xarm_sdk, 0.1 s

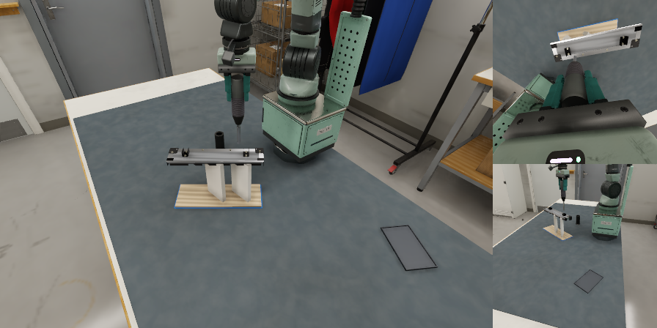R 341 81 1145, -1 0 -100, 84 -55 0, 37. Camera 703 676 1482, -42 -64 -65, -84 55 0
arm.set_servo_cartesian([340.8, 80.6, 1144.6, -179.8, 0.2, 56.9])
arm.set_gripper_position(336)

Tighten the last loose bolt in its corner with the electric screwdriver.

arm.set_servo_cartesian([309.8, 108.5, 1146.6, -179.5, -0.3, 57.3])
arm.set_gripper_position(246)
